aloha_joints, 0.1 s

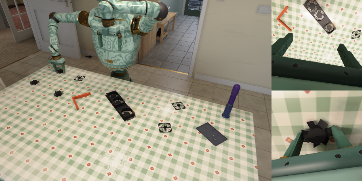R joints 37 90 -72 120 81 -63 44, 286 -432 13, 0 0 -100, 21 -98 0, 68. L joints 140 41 -110 98 160 -116 91, 463 215 416, 0 0 -100, 0 100 0, 110. Torso joints 305. Base. Camera 1301 755 821, -74 -34 -58, -42 91 1
[2.448, 0.719, -1.921, 1.708, 2.796, -2.032, 1.597, 1.00, 0.646, 1.562, -1.257, 2.099, 1.417, -1.106, 0.768, 0.62, 0.305, 0.000, 0.000, 0.000]

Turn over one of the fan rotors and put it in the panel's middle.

[2.448, 0.719, -1.921, 1.708, 2.796, -2.033, 1.597, 1.00, 0.648, 1.565, -1.255, 2.102, 1.423, -1.110, 0.767, 0.59, 0.305, 0.000, 0.000, 0.000]
